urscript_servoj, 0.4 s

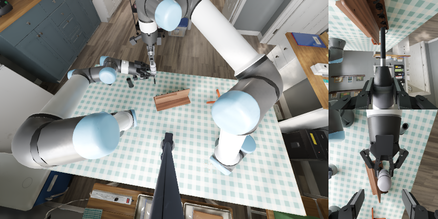R joints 47 25 50 75 90 -55, 409 154 408, 0 0 -100, 98 22 0, 71. L joints -20 -27 138 92 21 -110, 409 165 291, 21 -92 -34, 98 22 0, 35. Camera -100 9 842, 42 6 -91, 15 -99 0
servoj([0.8237, 0.4379, 0.8726, 1.3053, 1.5736, -0.9653]) # right
rq_move(44) # right
servoj([-0.3451, -0.4697, 2.4009, 1.6109, 0.3717, -1.9147]) # left
rq_move(149) # left

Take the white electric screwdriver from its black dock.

servoj([0.8216, 0.4212, 0.9837, 1.3993, 1.5732, -0.9675]) # right
servoj([-0.3457, -0.4705, 2.3997, 1.6074, 0.3710, -1.9165]) # left
rq_move(178) # left
